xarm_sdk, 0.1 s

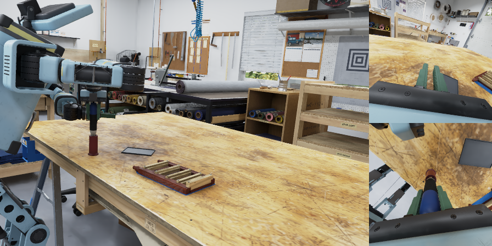R 336 -131 178, 0 0 -100, 87 -49 0, 32. L 497 -27 154, 87 -49 -7, -49 -87 2, 14. Base. Camera -308 -1434 447, 67 72 -19, 74 -67 6
right.set_servo_cartesian([336.3, -131.0, 178.1, -179.9, 0.0, 60.4])
right.set_gripper_position(248)
left.set_servo_cartesian([497.4, -27.1, 154.0, 164.5, -85.9, -14.0])
left.set_gripper_position(106)
base.move(0.0, 0.0, 0.0)

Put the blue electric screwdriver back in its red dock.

right.set_servo_cartesian([336.1, -130.9, 174.1, -179.9, 0.0, 60.5])
right.set_gripper_position(0)
left.set_servo_cartesian([497.3, -27.2, 154.1, 164.9, -85.9, -14.4])
base.move(0.0, -0.2, 0.0)
